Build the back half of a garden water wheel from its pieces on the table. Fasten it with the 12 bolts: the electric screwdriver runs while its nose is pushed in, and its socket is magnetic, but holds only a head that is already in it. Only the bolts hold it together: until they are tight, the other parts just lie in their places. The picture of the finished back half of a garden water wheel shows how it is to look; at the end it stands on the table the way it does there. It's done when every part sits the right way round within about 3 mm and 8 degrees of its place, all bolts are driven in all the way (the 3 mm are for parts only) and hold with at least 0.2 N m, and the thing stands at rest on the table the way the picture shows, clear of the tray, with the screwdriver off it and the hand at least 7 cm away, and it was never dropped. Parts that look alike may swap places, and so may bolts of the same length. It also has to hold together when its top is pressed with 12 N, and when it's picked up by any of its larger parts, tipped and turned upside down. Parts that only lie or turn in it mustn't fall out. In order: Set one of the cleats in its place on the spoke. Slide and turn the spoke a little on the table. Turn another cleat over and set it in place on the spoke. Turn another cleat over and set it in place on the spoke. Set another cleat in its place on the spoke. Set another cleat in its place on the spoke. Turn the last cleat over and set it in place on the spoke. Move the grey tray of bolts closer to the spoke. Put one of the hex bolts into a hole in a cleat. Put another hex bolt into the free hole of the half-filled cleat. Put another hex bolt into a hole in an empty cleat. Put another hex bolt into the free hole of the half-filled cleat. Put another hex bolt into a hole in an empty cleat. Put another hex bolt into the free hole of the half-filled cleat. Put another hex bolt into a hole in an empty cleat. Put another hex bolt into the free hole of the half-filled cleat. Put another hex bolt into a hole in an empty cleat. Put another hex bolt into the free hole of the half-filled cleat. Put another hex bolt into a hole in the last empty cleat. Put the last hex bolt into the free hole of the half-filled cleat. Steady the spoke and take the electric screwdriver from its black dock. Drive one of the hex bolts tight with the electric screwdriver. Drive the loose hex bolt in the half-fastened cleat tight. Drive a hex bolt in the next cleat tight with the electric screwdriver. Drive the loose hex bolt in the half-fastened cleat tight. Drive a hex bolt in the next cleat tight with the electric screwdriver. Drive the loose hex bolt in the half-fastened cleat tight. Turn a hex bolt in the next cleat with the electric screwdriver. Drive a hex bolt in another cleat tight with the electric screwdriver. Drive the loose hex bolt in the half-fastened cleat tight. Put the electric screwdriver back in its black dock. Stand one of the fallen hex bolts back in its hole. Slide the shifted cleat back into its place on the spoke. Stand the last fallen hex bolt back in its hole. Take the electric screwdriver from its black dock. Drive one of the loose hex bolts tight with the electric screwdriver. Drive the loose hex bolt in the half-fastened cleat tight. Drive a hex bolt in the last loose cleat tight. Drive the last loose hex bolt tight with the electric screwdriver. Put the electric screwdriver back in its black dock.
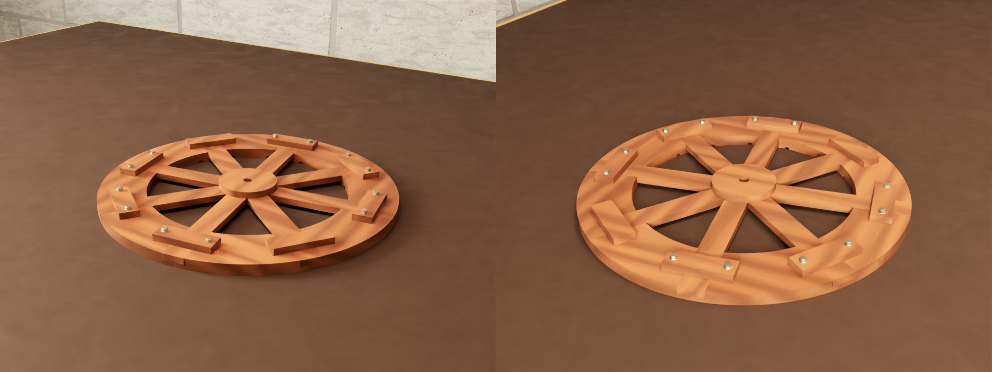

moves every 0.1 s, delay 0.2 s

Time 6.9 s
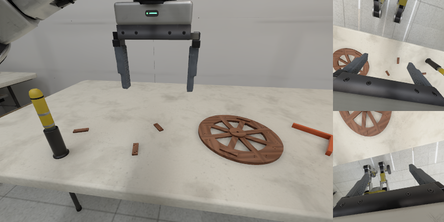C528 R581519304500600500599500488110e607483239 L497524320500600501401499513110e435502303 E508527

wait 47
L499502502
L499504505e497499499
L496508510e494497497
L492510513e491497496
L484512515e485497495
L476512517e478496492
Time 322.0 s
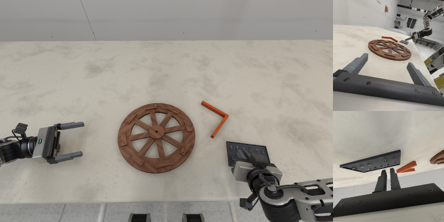C553 R569627303514563577402500518011e622553263 L428619314596511527527500404109e382562248 E500553

R502508510500499500500
R502508509500498500500
R501508508
R501506508
R501505506
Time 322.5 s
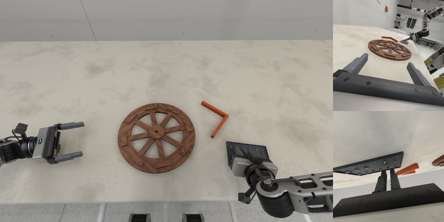C553 R569631309512563577401500515011e621554265 L428619314596511527527500404109e382562248 E500553

R501503503
R500502501
R500501501
hold
R501500500500500500489
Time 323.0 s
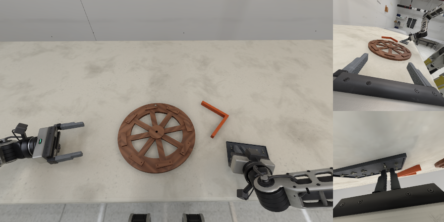C553 R570632310512563577401500515011e620554265 L428619314596511527527500404109e382562248 E500553

hold
hold
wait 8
R500498500500500501500
R499496500
R496493502499502504500
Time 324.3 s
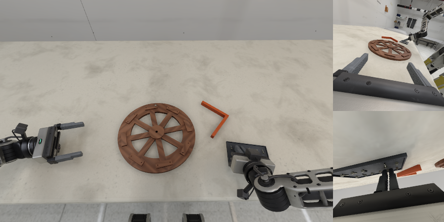C553 R570632310512563577401500515006e621554265 L428619314596511527527500404109e382562248 E500553

R491489505498505509500
R483487510496508514500
R475486515495510518500
R465488518494512521500
R458492519493514524500e484506524
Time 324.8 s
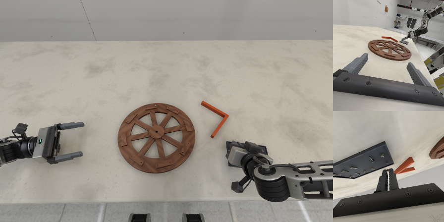C553 R561626315506570572407477529006e620552267 L428619314596511527527500404109e382562248 E500553

R456493520492516525500
R456492522491517525500
R455493522489517524500
R454494523489517523500
R454495523489518523500
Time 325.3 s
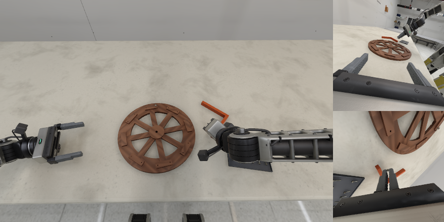C553 R536622327491580559440449561006e610556280 L428619314596511527527500404109e382562248 E500553

R454497523488519522500
R454499522487519521500e468511519
R454501521486519521500
R455502522486519520500
R455505523485519519500
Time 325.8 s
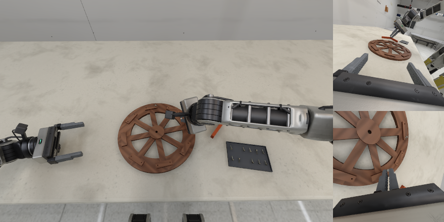C553 R513621338477586545485451586006e593563290 L428619314596511527527500404109e382562248 E500553

R456504524484520518500
R458503523484520517500
R462504521484518515500
R467508518485516513500
R475509513488513510500
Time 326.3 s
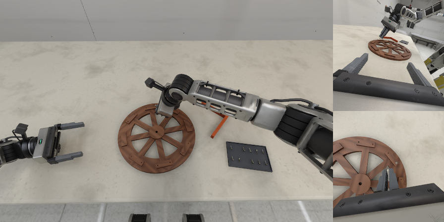C553 R489623351462588529531482593006e571569296 L428620314596511527527500404109e382563248 E500553

R483509509491510507500
R491508505495506504500
R496505502498503502500
R499503501
hold
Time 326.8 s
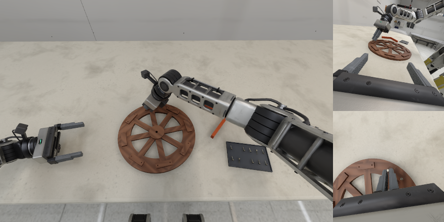C553 R480627355455586523547501588006e559571296 L428620314596511527527500404109e382562248 E500553

hold
hold
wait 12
R500500500499500500500
R499501500498500501500
R499502501
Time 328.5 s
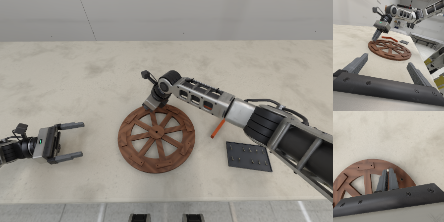C553 R480628355455586522547502588006e559571296 L428620314596511527527500404109e382563248 E500553

R501502500499500501500
R501501500499499501500
R501501500500498500500
R500501501500497500500
R500501501500497500500
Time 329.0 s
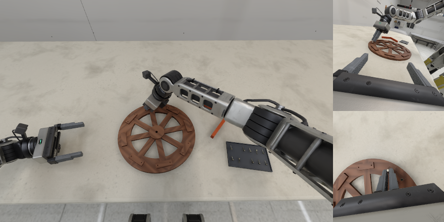C553 R480629355453586520546504589006e559571296 L428620314596511527527500404109e382563248 E500553

R500500501500497500500
R500500500500497500500
R500500500500497500500
R500500500500497500500
R501500501500497500500
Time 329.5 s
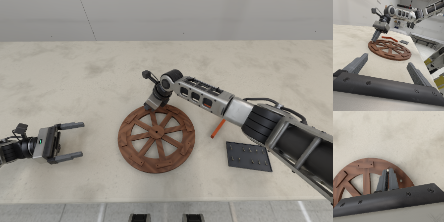C553 R480629356452586517540504592006e558570297 L428620314596511527527500404109e382563248 E500553

R500501501500497500500
R499501500500497500500
R500500500500497499500
R500500500500497500500
R500500501500497500500
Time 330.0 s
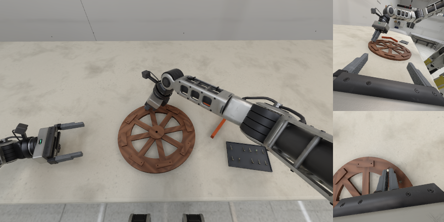C553 R480629356452586515535504594006e557570297 L428620314596511527527500404109e382563248 E500553

R500501501500498500500
hold
R501501500500499500500
hold
R500500500
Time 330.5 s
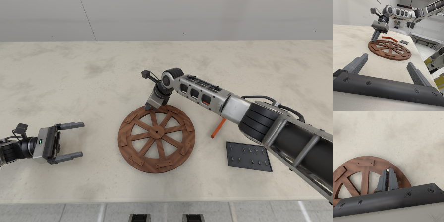C553 R480629356451586513532504595006e556569297 L428620314596511527527500404109e382563248 E500553

hold
hold
hold
R500500500
R500501500500500500514
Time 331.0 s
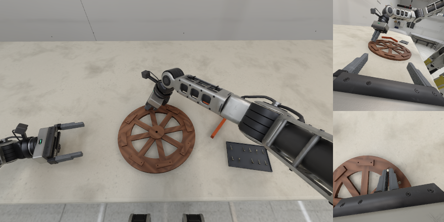C553 R480629356451586513531504595006e556569297 L428620314596511527527500404109e382563248 E500553

R500501500500500500505
hold
hold
hold
R500499500
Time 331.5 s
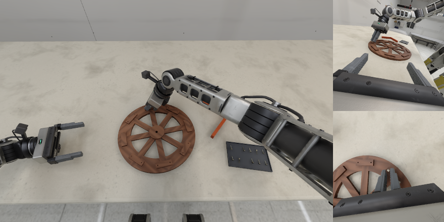C553 R480630356451586513531504595011e556569297 L428620314596511527527500404109e382563248 E500553

R501497499
R502495499
R502492499
R502490500
R501488500
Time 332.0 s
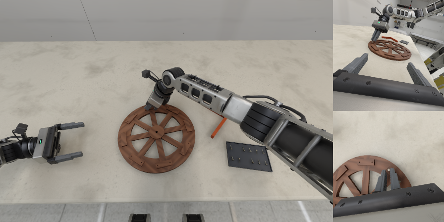C553 R481627355451586513531504595011e558569298 L428620314596511527527500404109e382563248 E500553

R500490499
R500493499
R501496500
hold
hold
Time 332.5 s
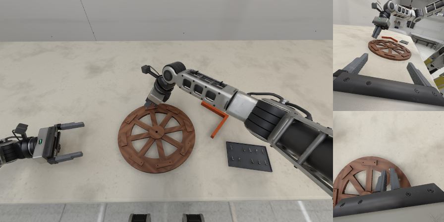C553 R481623355451586513531504595011e560568298 L428620314596511527527500404109e382563248 E500553

hold
hold
hold
hold
hold
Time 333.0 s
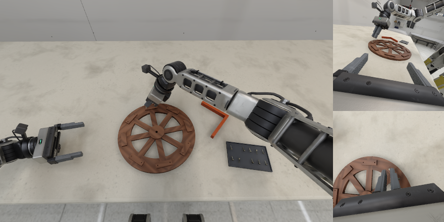C553 R481623355451586513531504595011e560568298 L428620314596511527527500404109e382563248 E500553

hold
hold
hold
hold
hold
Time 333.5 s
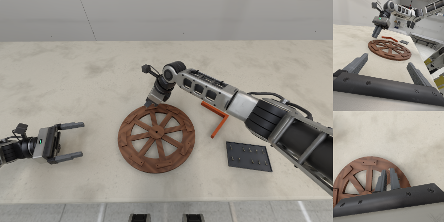C553 R481623355451586513531504595011e560568298 L428620314596511527527500404109e382563248 E500553

hold
R501499500
R505497497498501499500
R512496494495503497500e510495503
R520495490491505496500
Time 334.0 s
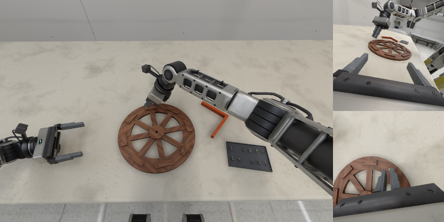C553 R482622355452587512532505595011e560568298 L428620314596511527527500404109e382563248 E500553

R527494487487507494500
R533495483485509492500
R538497479483511491500
R541499477481512490500
R543499475481513489500
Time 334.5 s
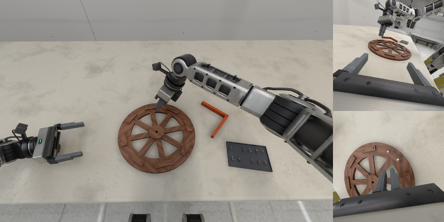C553 R498619347464593497547522585011e570565299 L428619314596511527527500404109e382562248 E500553

R543499475481513489500
R544499475481514488500
R543499474481515487500e521496495
R542500473482516487500
R541502474482517487500
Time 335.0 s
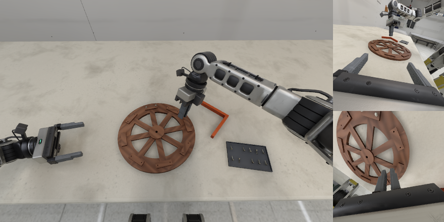C553 R521619333479593471573535559011e582564296 L428619314596511527527500404109e382562248 E500553

R540503476482517487500
R540505477482518487500
R541506476482518487500e518499490
R542507474482518488500e520494491
R543507475482518488500
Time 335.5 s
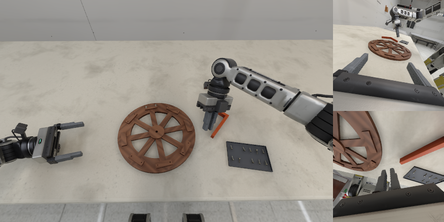C553 R546621318487582444595525515011e592564291 L428619314596511527527500404109e382562248 E500553

R540508477483517488500e518493492
R535508477484516488500
R529506482487513490500
R523506486490510493500
R516505492494506495500
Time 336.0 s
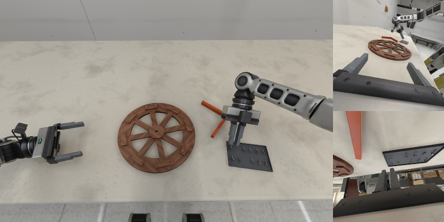C553 R560626302483567427598506483011e597563280 L424620309596511526526500404109e378563244 E500553

R509505497497503497500
R504503499
hold
R500500500500500500500
hold
